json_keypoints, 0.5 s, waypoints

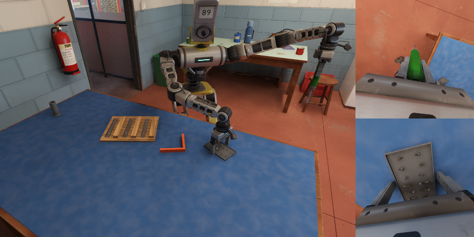R 543 -30 12, 0 0 -100, 47 -88 0, 110. L 465 499 351, 0 1 -100, 80 -60 0, 28. Base. Camera 1296 -412 734, -82 17 -55, 21 98 -1
{"right": {"points": [543.6, -30.4, 132.3, 512.8, 27.1, 12.5, 574.0, -87.0, 12.0]}, "left": {"points": [465.0, 497.7, 471.2, 484.4, 484.3, 351.1, 446.4, 513.1, 351.2]}, "base": [0.0, 0.0, 0.000]}

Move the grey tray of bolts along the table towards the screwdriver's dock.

{"right": {"points": [544.1, -31.0, 132.2, 519.0, 15.9, 12.4, 568.9, -77.4, 12.1]}, "left": {"points": [464.8, 497.4, 472.3, 473.2, 492.4, 352.2, 457.2, 504.5, 352.3]}}
